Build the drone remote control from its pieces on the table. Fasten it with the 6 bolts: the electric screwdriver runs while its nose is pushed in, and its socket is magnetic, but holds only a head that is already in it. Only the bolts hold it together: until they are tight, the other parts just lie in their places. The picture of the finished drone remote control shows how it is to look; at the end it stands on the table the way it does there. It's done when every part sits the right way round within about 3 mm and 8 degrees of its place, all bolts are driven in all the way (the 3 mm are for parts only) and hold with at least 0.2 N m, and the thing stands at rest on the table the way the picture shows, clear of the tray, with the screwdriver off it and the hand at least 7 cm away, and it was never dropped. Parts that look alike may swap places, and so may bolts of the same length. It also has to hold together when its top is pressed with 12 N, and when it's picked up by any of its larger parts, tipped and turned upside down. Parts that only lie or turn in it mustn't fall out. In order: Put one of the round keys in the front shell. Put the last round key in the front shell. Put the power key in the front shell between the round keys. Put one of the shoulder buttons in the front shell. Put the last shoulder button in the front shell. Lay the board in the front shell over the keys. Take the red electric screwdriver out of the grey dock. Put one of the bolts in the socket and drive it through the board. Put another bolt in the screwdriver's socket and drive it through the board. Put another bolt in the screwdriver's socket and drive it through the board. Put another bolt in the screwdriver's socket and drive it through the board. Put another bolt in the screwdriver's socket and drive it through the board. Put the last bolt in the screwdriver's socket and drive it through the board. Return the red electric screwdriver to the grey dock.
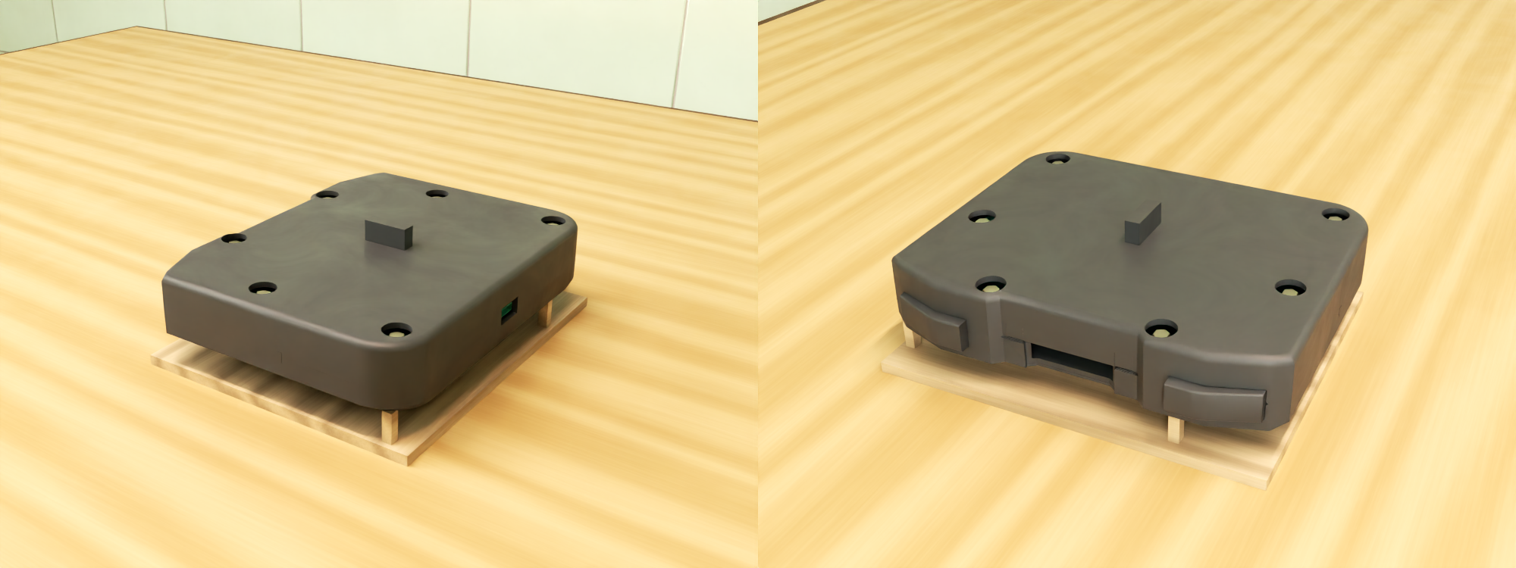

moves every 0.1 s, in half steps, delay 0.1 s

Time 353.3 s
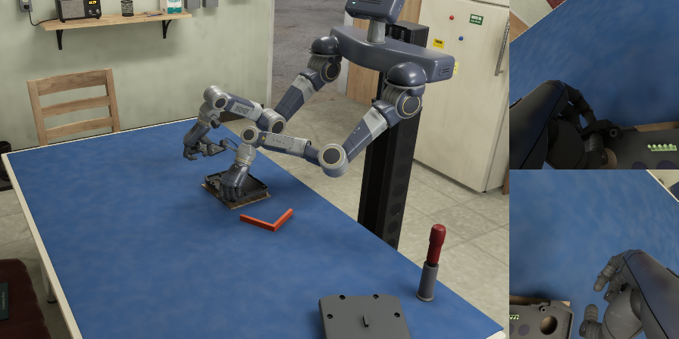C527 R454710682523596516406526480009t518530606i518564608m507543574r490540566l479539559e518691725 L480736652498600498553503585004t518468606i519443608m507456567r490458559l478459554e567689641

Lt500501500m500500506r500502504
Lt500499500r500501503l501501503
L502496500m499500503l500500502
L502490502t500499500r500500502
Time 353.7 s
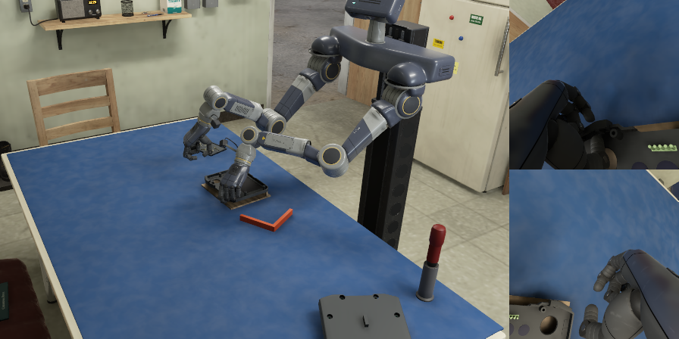C527 R454710682523596516406526480009t518530606i518564608m507543574r490540566l479539559e518691725 L480736652498600498553503585010t518471606i518436608m507456573r490461563l479461557e567689641

L504484499l500500501
L504482497l500500501
L507478495r500499501
L514474489e507494480
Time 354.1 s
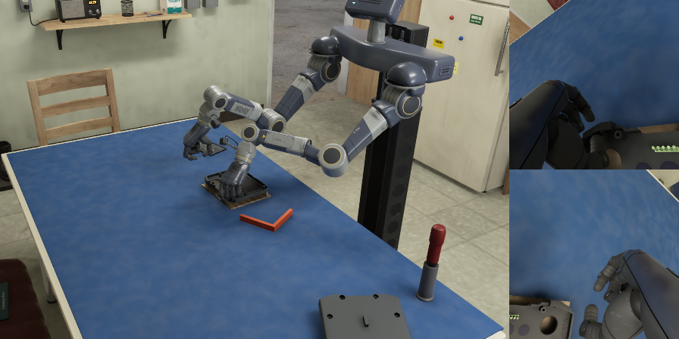C527 R454710682523596516406526480009t518530606i518564608m507543574r490540566l479539559e518691725 L481734651498600498553503585009t518471606i518436608m506457574r490461565l479461559e567688640

L531476472502504502500
L550480452504506501500
L566486437504508501500
L575488431505510503500e581534446
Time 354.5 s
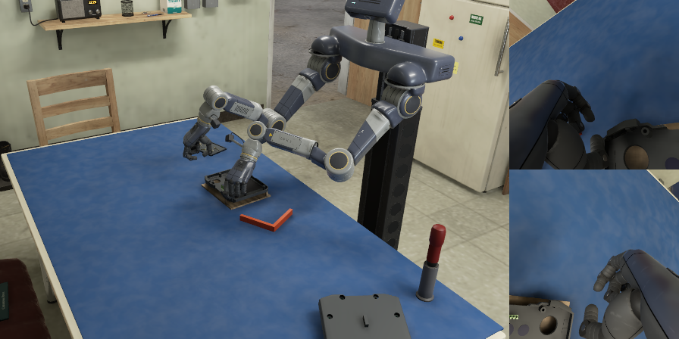C527 R454710682523596516406526480009t518530606i518564608m507543574r490540566l479539559e518691725 L487729645498600499554502584009t518470606i518436608m506457574r490460566l479461559e573691633

L576492429505510503500
L572492430502510502500
L571492434502512502500e584524472
L571488436502512502500
